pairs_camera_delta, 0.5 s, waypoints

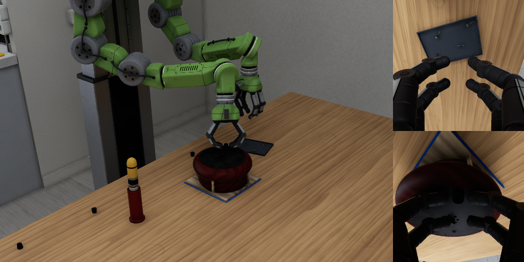R 99 59 1682, 3 99 11, 100 -3 1, 22, tips 19 -19 131, 18 19 130, -18 19 130, -18 -19 130. L 194 -68 1858, 5 90 43, -72 -27 64, 24, tips 18 20 146, 18 -20 147, -18 -20 147, -18 19 146. Base. Camera 883, -4 -90 -43

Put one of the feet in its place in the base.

R: position x=+0 y=-13 z=-6 rotation rx=-0.2 ry=-0.1 rz=+0.3 grip=+5 thumb thumb_x=+0 thumb_y=-3 thumb_z=+0 index index_x=+0 index_y=+3 index_z=+0 middle middle_x=+0 middle_y=+3 middle_z=+0 ring ring_x=+0 ring_y=-3 ring_z=+0 | L: position x=+0 y=+0 z=+0 grip=+1 thumb thumb_x=+0 thumb_y=+0 thumb_z=+0 index index_x=+0 index_y=+1 index_z=+0 middle middle_x=+0 middle_y=+0 middle_z=+0 ring ring_x=+0 ring_y=+0 ring_z=+0 | base forward=+0 left=+0 turn_left=+0.0
